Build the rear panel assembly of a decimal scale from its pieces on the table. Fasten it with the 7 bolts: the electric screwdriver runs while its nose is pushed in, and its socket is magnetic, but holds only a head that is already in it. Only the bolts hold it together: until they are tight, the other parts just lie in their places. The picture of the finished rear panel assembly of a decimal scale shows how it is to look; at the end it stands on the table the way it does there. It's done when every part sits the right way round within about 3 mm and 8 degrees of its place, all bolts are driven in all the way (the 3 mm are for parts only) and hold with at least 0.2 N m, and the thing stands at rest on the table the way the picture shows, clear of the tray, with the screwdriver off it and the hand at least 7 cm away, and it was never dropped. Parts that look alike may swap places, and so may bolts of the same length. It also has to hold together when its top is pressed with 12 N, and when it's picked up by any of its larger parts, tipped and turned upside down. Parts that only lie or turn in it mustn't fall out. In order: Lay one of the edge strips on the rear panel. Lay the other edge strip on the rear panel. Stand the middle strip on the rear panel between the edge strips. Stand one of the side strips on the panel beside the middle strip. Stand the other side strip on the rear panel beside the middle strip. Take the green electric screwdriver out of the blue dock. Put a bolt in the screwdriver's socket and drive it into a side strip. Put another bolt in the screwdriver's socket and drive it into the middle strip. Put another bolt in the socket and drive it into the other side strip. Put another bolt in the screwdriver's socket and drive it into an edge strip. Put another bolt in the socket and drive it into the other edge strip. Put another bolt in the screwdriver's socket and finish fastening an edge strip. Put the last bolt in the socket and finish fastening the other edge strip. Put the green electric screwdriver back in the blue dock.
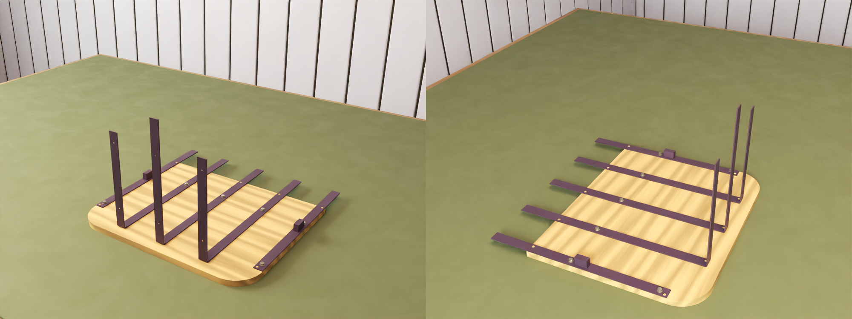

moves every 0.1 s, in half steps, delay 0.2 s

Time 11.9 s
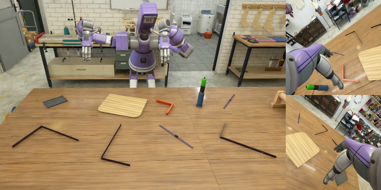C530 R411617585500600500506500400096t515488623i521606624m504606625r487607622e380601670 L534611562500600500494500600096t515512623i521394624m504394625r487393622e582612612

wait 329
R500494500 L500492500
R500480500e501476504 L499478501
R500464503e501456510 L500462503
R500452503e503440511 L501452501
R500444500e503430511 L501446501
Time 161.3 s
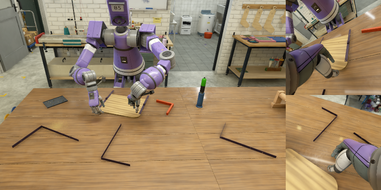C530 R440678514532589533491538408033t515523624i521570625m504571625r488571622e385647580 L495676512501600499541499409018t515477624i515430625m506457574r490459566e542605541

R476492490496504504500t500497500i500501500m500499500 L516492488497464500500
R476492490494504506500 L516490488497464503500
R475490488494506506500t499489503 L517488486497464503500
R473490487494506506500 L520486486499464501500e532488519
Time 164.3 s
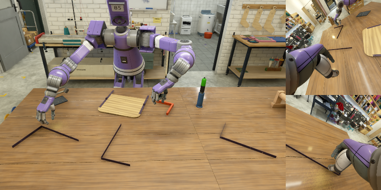C530 R373675477500600500459500409030t515525625i521569625m504570625r488570622e374631574 L527642482501600500593499537018t515477624i515430625m506457574r490459566e568591558

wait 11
R500508500
R504524499
R507542499
R510554499
R510554499500498500500
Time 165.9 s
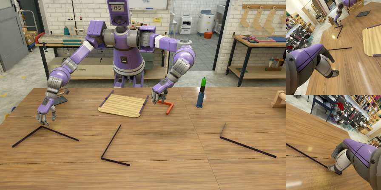C530 R373678477500600500459500409030t515525625i521569625m504570625r488570622e375632574 L527642482501600500593499537018t515477624i515430625m506457574r490459566e568591558

R506546500
R503536500
R500530500
R500522500
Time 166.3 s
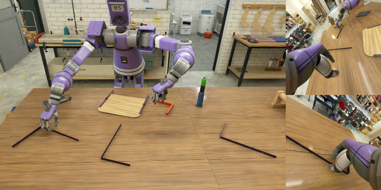C530 R375689477500600500460500408030t515525625i521569625m504570625r488570622e378635574 L527642482501600500593499537018t515477624i515430625m506457574r490459566e568591558

R501512499
Re497494497
hold
Rt500507500i500497501m500496501r500494500
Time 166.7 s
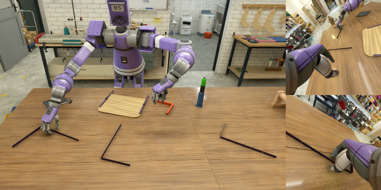C530 R375693477500600500460500408030t515525625i521569625m504570625r488570622e380636574 L527642482501600500593499537018t515477624i515430625m506457574r490459566e568591558

hold
Rt500506500i500496500m500495500r500494500
Rt500505500i500494500m500494500r500494500
Rt500505500i500494500m500494500r500494500
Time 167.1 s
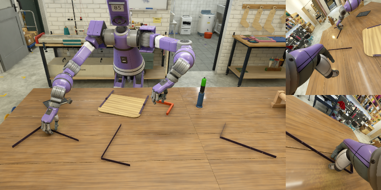C530 R375693477500600500460500408021t515530625i521566626m504566626r488565622e379636574 L527642482501600500593499537018t515477624i515430625m506457574r490459566e568591558

Rt500505500i500494500m500494500r500494499
Rt500505500i500494500m500494500r500494499
Rt500505500i500494500m500494500r500494500
Rt500505500i500494500m500494500
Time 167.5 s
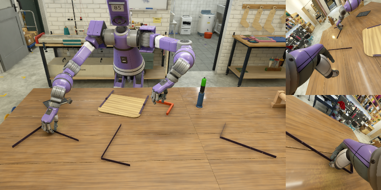C530 R375693477500600500460500408008t515536625i521559626m504559626r488558622e379636574 L527642482501600500593499537018t515477624i515430625m506457574r490459566e568591558

Rt500502499i500497499m500498499r500496500
Rt500506497i500496498m500497498r500498499
Rt501511496i500494498m500497498r500498499
Rt501514496i500494498r500498499
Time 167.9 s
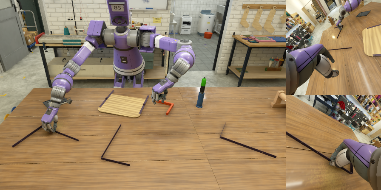C530 R375693477500600500460500408000t515539625i521553626m504554626r487553622e379636574 L527642482501600500593499537018t515477624i515430625m506457574r490459566e568591558

Rt501513496m500497499
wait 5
R500500503500498500500
R500500506500496500500
R500500508500494500500i499493497
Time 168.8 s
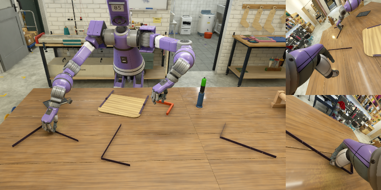C530 R375693477500600500460500408000t515541624i521553625m504553625r487553622e379636574 L527642482501600500593499537018t515477624i515430625m506457574r490459566e568591558

R500500508500494500500
R500500511500492500500r501498499
R501500516500488500500
R500498520500482500500
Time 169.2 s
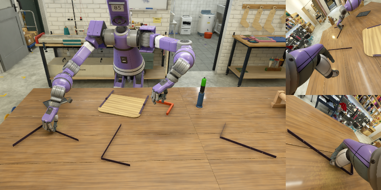C530 R375693478500600500463500407000t515541624i521553625m504553625r487552622e377636576 L527642482501600500593499537018t515477624i515430625m506457574r490459566e568591558

R500498523500480500500t501511496
R501500527500478500500
R502500531500474500500
R502498534501470499500
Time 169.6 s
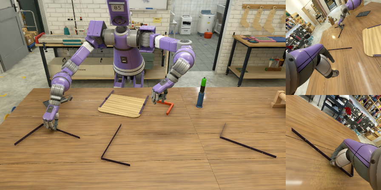C530 R375693482499600500475499403000t515541624i520554625m504553625r488551621e373637580 L527642482501600500593500537018t515477624i515430625m506457574r490459566e568591558

R501498535501468499500
R501500538500468500500
R501500538500468500500
R502500537501468499500t500511496i500491497m500499499
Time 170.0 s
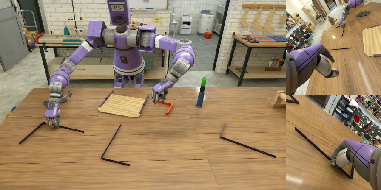C530 R375692489499600500496500400000t516542624i520554626m504552625r488551621e367637587 L527642482500600500593500537018t515477624i515430625m506457574r490459566e568591558

R501500535501468499500
R501502535500468500500
R501502538500468500500
R501500538501468499500
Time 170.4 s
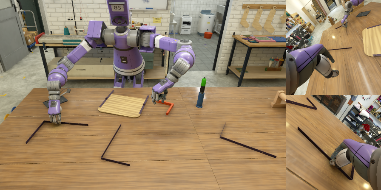C530 R376692497499600500519500402000t516542624i521555626m504552625r488551621e361636593 L527642482501600500593500537018t515477624i515430625m506457574r490459566e568591558

R501500538501468499500t499511496i499490496
R502500537501466499500
R501498538500466500500
R502500537500468500500
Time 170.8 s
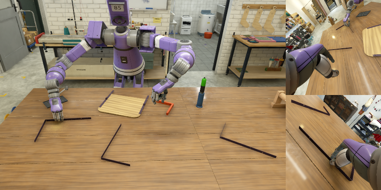C530 R376693505499600499541500409000t516542624i521555626m504552624r488551621e357634599 L527642482501600500593500537018t515477624i515430625m506457574r490459566e568591558

R499500537500468500500
R499500537501468499500
R501500538501468499500
R502500537500468500500m500500501
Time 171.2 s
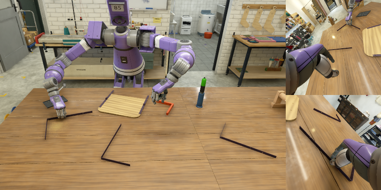C530 R376693513499600499562500422000t516541624i521555626m504552624r488551621e354633603 L527642482501600500593500537018t515477624i515430625m506457574r490459566e568591558

R502500534500470500500
R501500533503472500500m501498499
R502500528503474500500
R501500524500478500500
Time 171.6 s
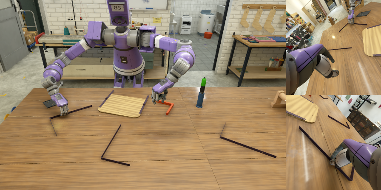C530 R376693521500600499578500438000t516542624i521555626m504552625r488551621e353632606 L527642482501600500593500537018t515477624i515430625m506457574r490459566e568591558

R501500521500480500500m500499499
R500500517500486500500e494492500
R501500513500490500500
R501500510500492500500t498511496
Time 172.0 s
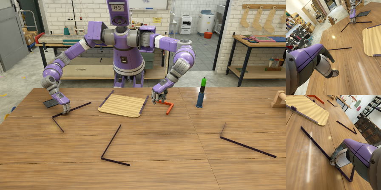C530 R377693526500600499588500452000t516541624i521555626m505551624r488551621e352631607 L527642482501600500593499537018t515477624i515430625m506457574r490459566e568591558

R501500507503494500500
R500500506503496500500
R501500504500496500500t499509497i500491497m500499500
R500500503t500504499i500496499
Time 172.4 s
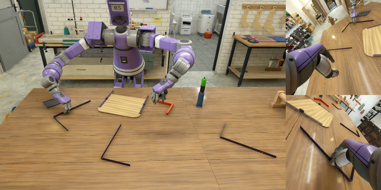C530 R377693528500600500590500457000t516541624i521555626m504552624r488551621e351630607 L527642482501600500593499537018t515477624i515430625m506457574r490459566e568591558

Rt500499500i500501500m500501500
Rr500501500
Rt500498500i500502500m500502500r500503500
Rt500498500i500502500m500503500r500504500
Rt500495500i500504500m500505500r500506500
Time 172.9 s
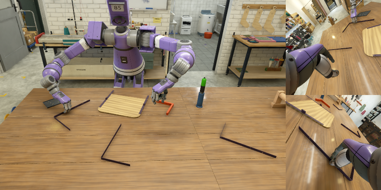C530 R377693529500600500591500459000t516540625i521556626m504552625r488551621e351630607 L527642482501600500593499537018t515477624i515430625m506457574r490459566e568591558

Rt499490500i500509500m500510501r500511501
Rt499487500i500511500m500513501r500510500
Rr500510501
Ri500504499m500506500r500507500
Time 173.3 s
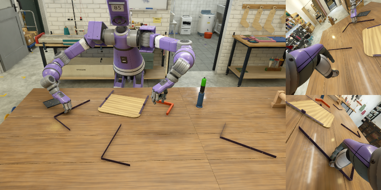C530 R377693529500600500591500459011t516534625i521561626m504559625r488558621e351630607 L527642482501600500593499537018t515477624i515430625m506457574r490459566e568591558

hold
hold
hold
Rt500499500i500501500m500501500r500501500
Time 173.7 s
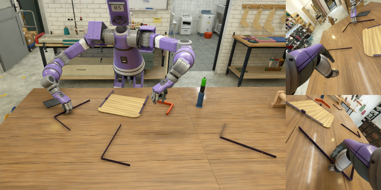C530 R377693529500600500591500459029t515525625i521569625m504569625r488569621e351630607 L527642482501600500593499537018t515477624i515430625m506457574r490459566e568591558

R501486501t500493500i500507500m500507500r500507500
R501470501
R499454501
R499446501
R499452499
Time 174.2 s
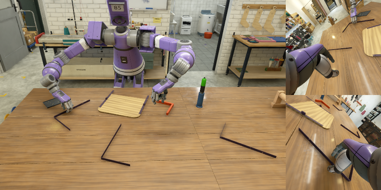C530 R377690529499600500591500459040t515520625i521575625m504575625r488575621e350629608 L527642482501600500593499537018t515477624i515430625m506457574r490459566e568591558

R499464499
R501480499
hold
hold
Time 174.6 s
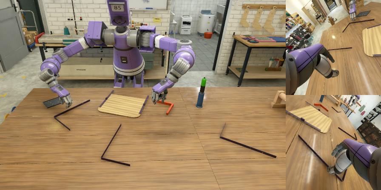C530 R377680529499600499591500459043t515518625i521576625m504576625r488576621e348625608 L527642482501600500593499537018t515477624i515430625m506457574r490459566e568591558

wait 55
R500496500t500505500i500498500m500497500r500498500 Lt500498500i500503500
R500478494500508500500t500506500i500496500m500495500r500496500 Lt500496500i500505500
R500458489500516500500i500496500m500495500r500496500 Lt500496500i500505500
R502442482500526500500t500503500i500496500m500496500r500496500 Li500503499
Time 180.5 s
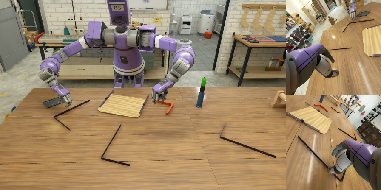C530 R377679529500600500591500459042t515519625i521576625m504576625r488576621e348625608 L527642482501600500593499537017t515476624i515430625m506457574r490459566e568591558

R503438477500534497500t500503499i500499500m500499500 Lt500491498i501510497m500500498r500500498
R505450476500538497500t501508498i500497499m500498499 Lt501485496i502515496m501500497r500500497
R503464475500538497500t501513497i500494499m500497499 Lm501500497r500500497
R503482475500538500500t501510498 Lt500506502i499492503m500500502r500500502
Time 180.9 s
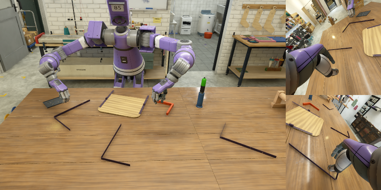C530 R377668526500600500582500443031t515525624i521571625m504570625r488571621e346621609 L527642482501600500593499537008t515470624i516438624m506457574r490459566e568591558

R502496473500538500500t499493502i500501501m500501501e499494499 Lt499511503m500500502
R505502473500540497500 Lm500500502
R503504475500538497500
R503506475499538499500
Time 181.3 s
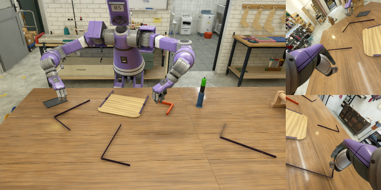C530 R378663520501600500563499422019t516534623i521566625m504568625r488570621e346620609 L527642482501600500593499537005t515468624i516439625m506457574r490459565e568591558

R505504473500540500500t500499500
R503504475500540500500
R503504475499538499500
R503504475499538499500
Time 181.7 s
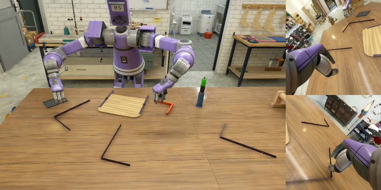C530 R379664514502600500538499407030t515525625i521569625m504570626r488570621e347621607 L527642482501600500593499537010t515471624i516436626m507457574r490459566e568591558

R503504475501538499500
R503504475501538499500
R503504472500540500500
R505504473500540500500
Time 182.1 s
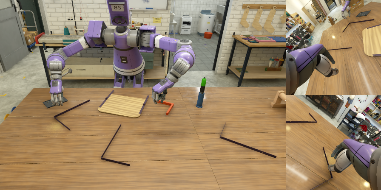C530 R379665509503600499511499401030t515525625i521569625m504570626r488570621e349624603 L527642482501600500593499537010t515471624i516436626m507457574r490459566e568591558

R503504475500538500500
R503504475500538500500
R505506473500538500500
R505512473500538500500
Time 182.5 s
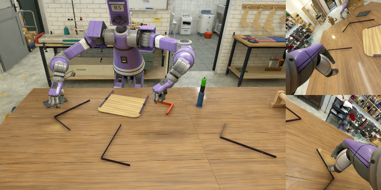C530 R380666503504600499481499402030t515525625i521569625m504570626r488570621e354628597 L527642482501600500593499537010t515471624i516436626m507457574r490459566e568591558

R503518475500538500500
R503526477499538499500
R505534479499534499500e532516472
R503536483500526500500
